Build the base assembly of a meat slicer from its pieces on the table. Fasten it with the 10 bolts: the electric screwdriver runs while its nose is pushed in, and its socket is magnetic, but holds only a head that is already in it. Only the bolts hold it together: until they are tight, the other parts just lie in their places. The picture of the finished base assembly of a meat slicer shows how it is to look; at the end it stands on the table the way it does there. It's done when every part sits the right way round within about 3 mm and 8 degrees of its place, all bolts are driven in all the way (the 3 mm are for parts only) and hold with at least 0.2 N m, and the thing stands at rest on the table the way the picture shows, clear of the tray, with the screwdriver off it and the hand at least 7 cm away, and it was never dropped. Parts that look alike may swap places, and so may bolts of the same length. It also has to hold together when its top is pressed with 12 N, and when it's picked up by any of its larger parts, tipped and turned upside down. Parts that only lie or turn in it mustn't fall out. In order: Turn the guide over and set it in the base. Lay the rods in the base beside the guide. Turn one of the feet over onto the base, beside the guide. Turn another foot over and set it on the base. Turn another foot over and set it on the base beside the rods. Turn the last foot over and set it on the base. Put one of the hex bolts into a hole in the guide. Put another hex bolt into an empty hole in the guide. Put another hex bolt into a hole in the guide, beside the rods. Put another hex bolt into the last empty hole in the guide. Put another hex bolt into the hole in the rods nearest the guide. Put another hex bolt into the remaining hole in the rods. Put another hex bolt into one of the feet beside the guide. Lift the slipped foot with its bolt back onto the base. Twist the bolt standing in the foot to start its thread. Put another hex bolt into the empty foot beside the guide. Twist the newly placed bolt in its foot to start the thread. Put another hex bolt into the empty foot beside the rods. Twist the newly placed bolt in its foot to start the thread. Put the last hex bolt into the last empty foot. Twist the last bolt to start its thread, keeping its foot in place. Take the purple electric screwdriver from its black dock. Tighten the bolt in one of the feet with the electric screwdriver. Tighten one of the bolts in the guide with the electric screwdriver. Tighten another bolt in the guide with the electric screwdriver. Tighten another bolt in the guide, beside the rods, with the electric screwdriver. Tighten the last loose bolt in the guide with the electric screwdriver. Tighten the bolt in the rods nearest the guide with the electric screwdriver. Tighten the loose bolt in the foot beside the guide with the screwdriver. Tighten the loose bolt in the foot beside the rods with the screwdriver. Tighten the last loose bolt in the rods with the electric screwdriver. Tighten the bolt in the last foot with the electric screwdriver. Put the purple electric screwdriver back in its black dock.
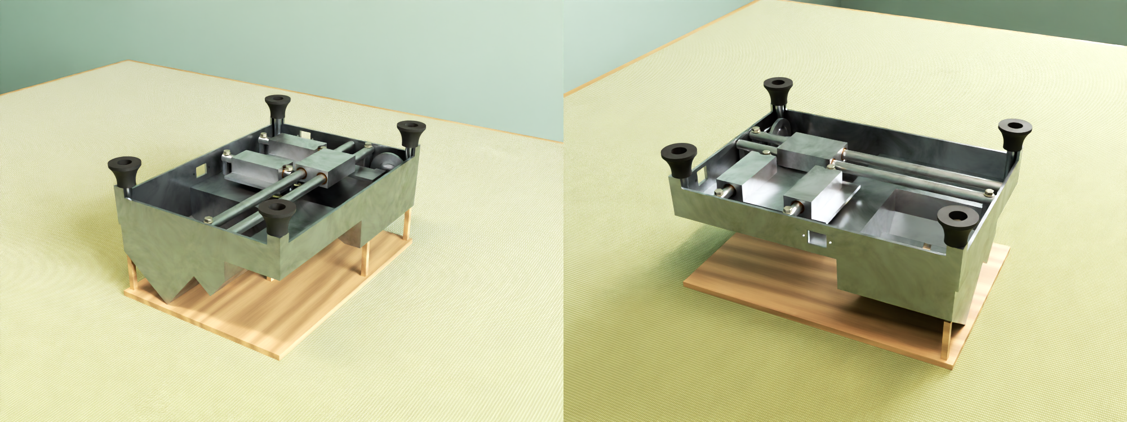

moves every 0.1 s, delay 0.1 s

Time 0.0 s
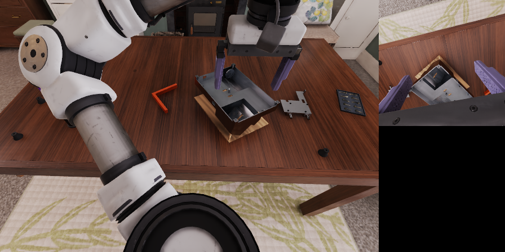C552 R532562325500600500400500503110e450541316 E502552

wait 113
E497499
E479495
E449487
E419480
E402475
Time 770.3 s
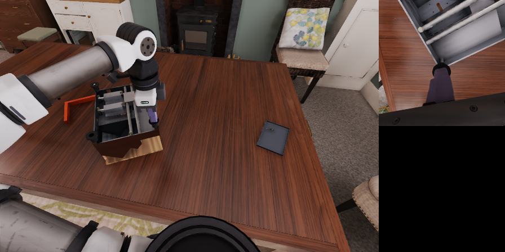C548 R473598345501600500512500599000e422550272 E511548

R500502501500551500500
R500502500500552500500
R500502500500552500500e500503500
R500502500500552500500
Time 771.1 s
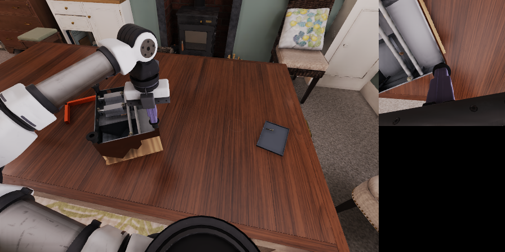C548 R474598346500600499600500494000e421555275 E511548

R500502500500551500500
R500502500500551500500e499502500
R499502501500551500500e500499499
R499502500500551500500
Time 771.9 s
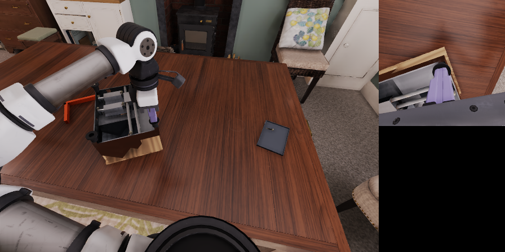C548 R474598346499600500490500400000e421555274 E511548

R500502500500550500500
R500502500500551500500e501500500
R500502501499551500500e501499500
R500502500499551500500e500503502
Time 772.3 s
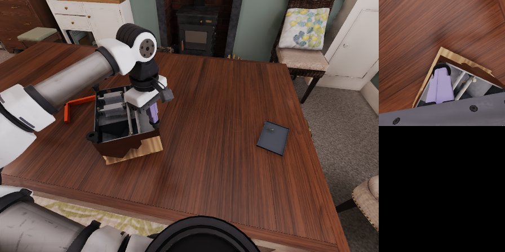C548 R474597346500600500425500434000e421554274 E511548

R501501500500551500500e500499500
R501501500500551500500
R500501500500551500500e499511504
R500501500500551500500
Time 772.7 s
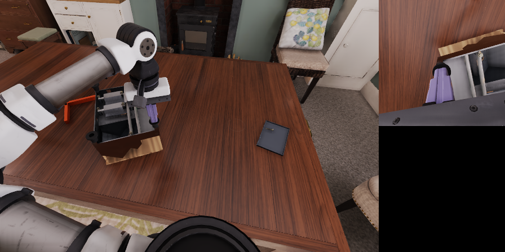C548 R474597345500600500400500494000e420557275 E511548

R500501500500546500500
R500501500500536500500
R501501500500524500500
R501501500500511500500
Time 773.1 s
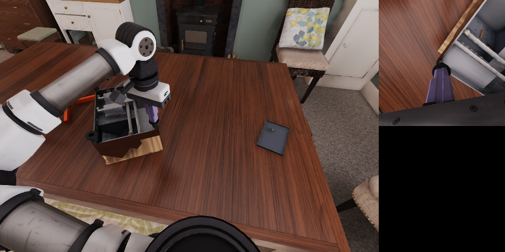C548 R474597345500600501411500546000e420562277 E511548

hold
hold
hold
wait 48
R499499500
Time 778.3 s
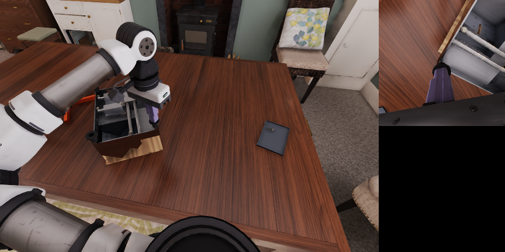C548 R474597345500600501413500549000e420562277 E511548

R499498500
R500497500
R500497500500493500500
R500498500500483500500
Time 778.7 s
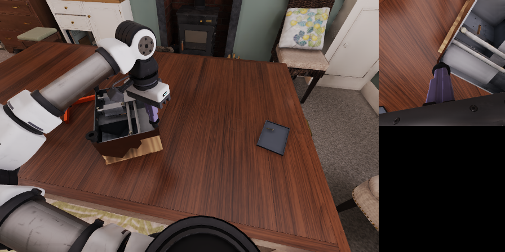C548 R474596345500600501411500545000e420562277 E511548

R500500500500470500500e503473491
R500501500500457500500e505463487
R500500500500449500500
R500500500500447500500e503486495
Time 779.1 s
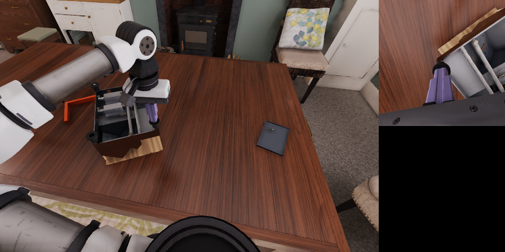C548 R474597345500600501401500489000e422551273 E511548

R500500500500447500500
R500500500500447500500
R500499500500446500500e504486496
R500500500500446500500e501498499
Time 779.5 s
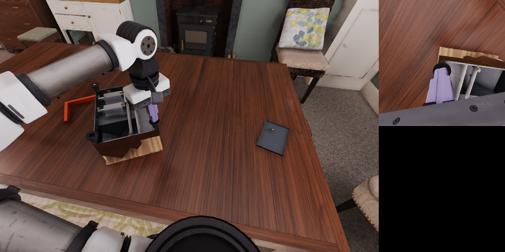C548 R474597346499600500438499422000e423545271 E511548

R500500500500446500500e499503500
R500500500500447500500e499503500
R500500500500447500500e499501500
R500501500500447500500e501496499
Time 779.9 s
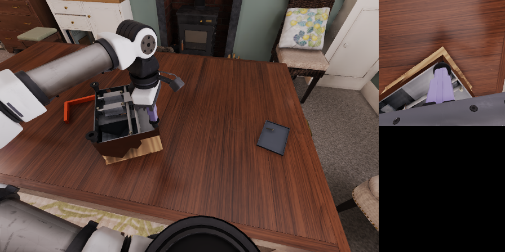C548 R474596346499600499512499401000e423545271 E511548

R500501500500446500500e500500500
R500500500501446500500e500499499
R500499500501454500500e498505501
R500499500500465500500
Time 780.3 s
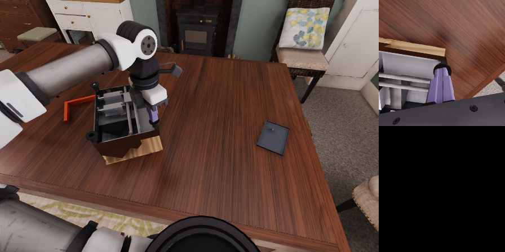C548 R474597346500600500577500436000e423546271 E511548

R500501500500479500500
R500501500500491500500
R500502500
R500503500
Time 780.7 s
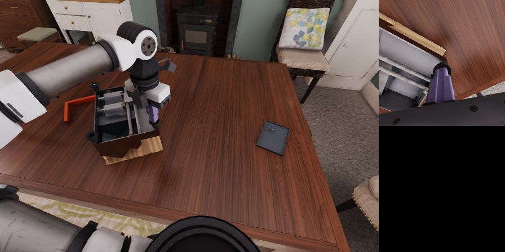C548 R474597346500600499588500452000e423545271 E511548

R500503500
R500502500
R500502500500507500500
R500502500500517500500
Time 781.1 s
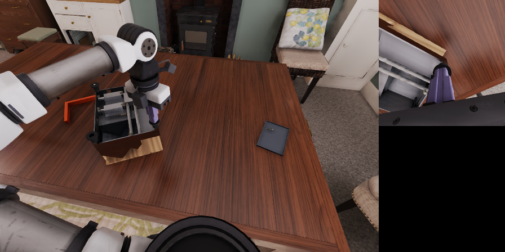C548 R474598346500600500584500446000e423546271 E511548

R500502500500531500500
R500502500500544500500
R500502500499551500500e497514504
R500502500499554500500
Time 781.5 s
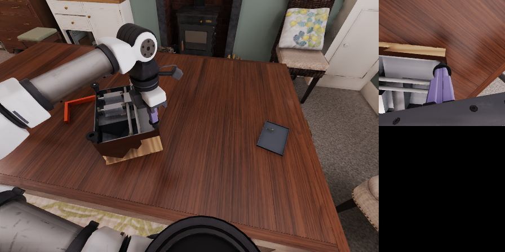C548 R474597346500600499535500406000e422551273 E511548

R500501500500555500500
R500501501500554500500e498509503
R500501501500554500500e500500501
R500501500500554500500
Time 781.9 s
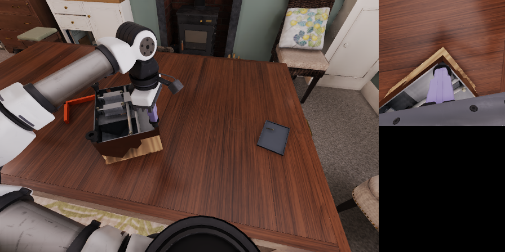C548 R474597346500600500467500406000e421554274 E511548

R499501500500554500500e500501500
R500501500500554500500e500499500
R500501500500554501500e500497499
R500502500500553500500e500498499
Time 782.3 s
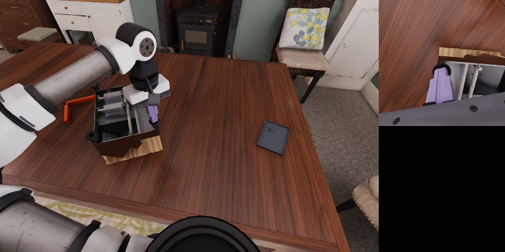C548 R474598346500600500409500458000e421555274 E511548

R500501499500553500500
R500501500500553500500
R500501500500546500500
R500501500500535500500
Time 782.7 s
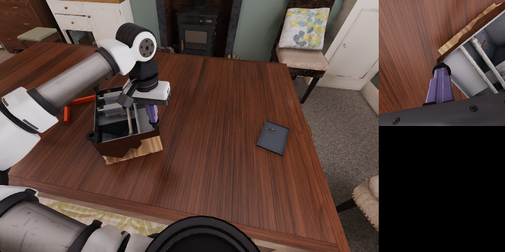C548 R474598345500600501405500531000e420560276 E511548

R500501500500522500500
hold
hold
hold
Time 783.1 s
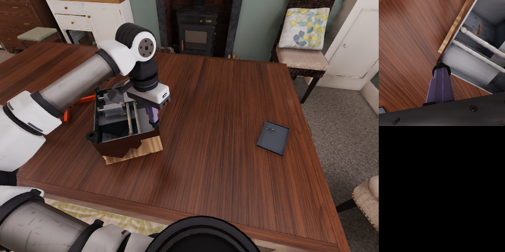C548 R474598345501600501413500549000e420562276 E511548

hold
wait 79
R500498500
R502495501500497501514
R507492502500492501513
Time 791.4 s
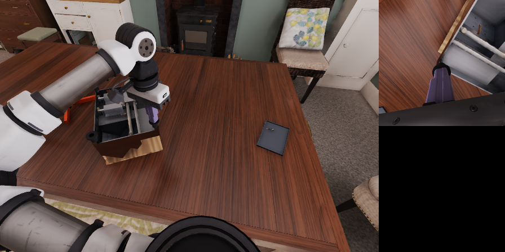C548 R474597345500600501412500548000e420561277 E511548

R512491502500485500500
R519494503499477500500e508482510
R524497504499470500500
R527500505499467500500
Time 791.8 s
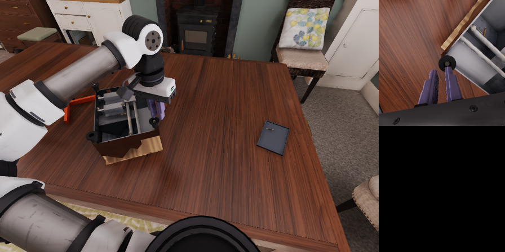C548 R480594346499600500403500524013e423554281 E511548

R528500506499466500500
R529501506499465500500
R529501505499465499500
R529501505499465499500
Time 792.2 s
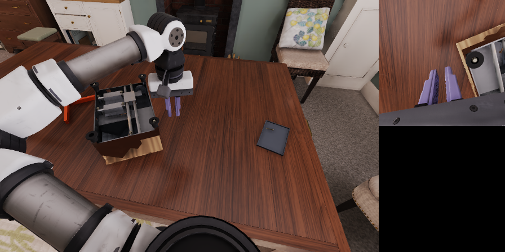C548 R493594349500600498404499473013e429547288 E511548

R528500506499465499500e513493518
R528501506500465499500e512498519
R528502505500465499500e512499518
R528501505500465499500e512502519
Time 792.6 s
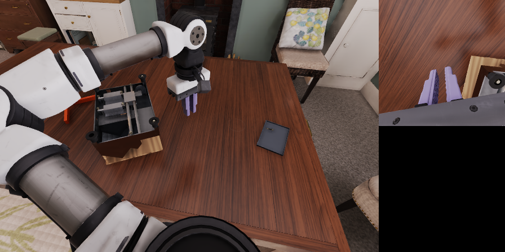C548 R505595351502600497430500429013e435544296 E511548

R529500505499465499500e513504520
R529500506499465499500e513507521
R529501506500465499500
R529501505501465499500e514503518
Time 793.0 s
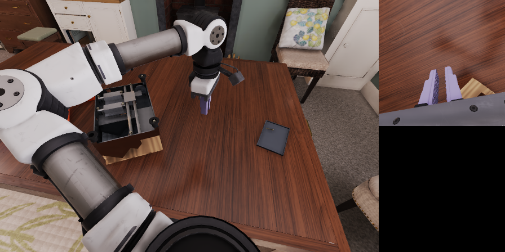C548 R517595354504600498474499403013e441545304 E511548

R529501504501465499500e515503518
R529502505500465498500e516501517
R528503506500465498500e517504517
R527507506501465499500
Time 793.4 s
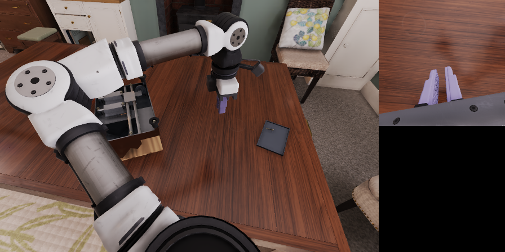C548 R529596356506600501526499403013e448546312 E511548

R527511506501465499500e518500515
R527512506501465499500e518507518
R527514505501465499500
R528515506501465499500
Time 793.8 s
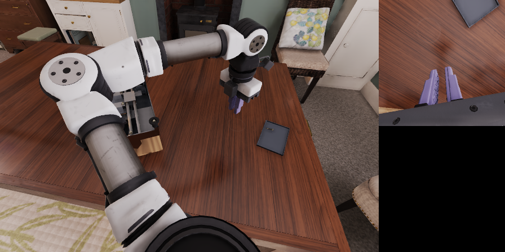C548 R541600359506600505570500429013e457547319 E511548

R528514506501466499500e524500515
R526514505501466499500e524512518
R526515505501465499500
R527515506502465500500
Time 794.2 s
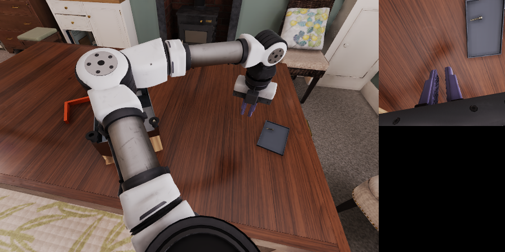C548 R552606361503600508596499472013e467548326 E511548

R528514506502465500500e532498513
R528514505501465500500
R527515505501465500500
R526515506502465500500
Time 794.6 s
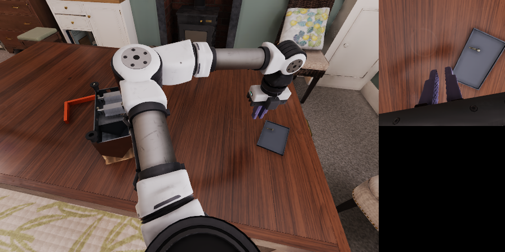C548 R565613364497599510595500530013e482548331 E511548

R526515506502465500500
R527515505501465500500
R527514504501466501500
R525513504501468501500
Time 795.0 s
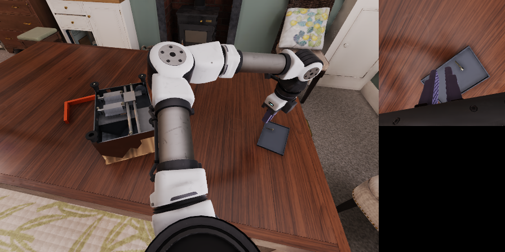C548 R575619366492599509573500569013e497550335 E511548

R522511504501472500500
R516508503501481500500
R509505501500489500500
R504502500500495500500
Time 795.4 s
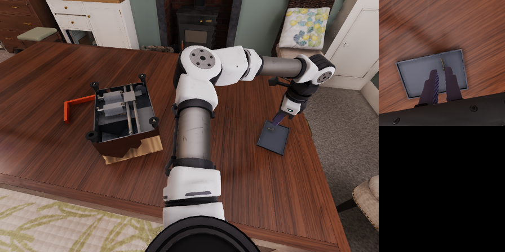C548 R584623367488599506544500590013e507552336 E511548

R501500500
hold
hold
hold
hold
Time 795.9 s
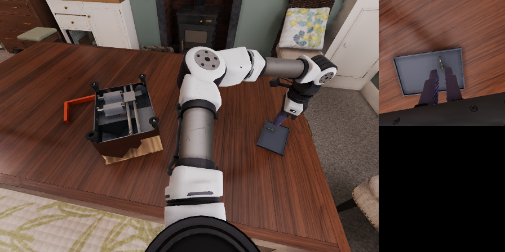C548 R584623367488599506542500591013e507552336 E511548

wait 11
R500502500
R499505500
R498510501
R497514501500499500500
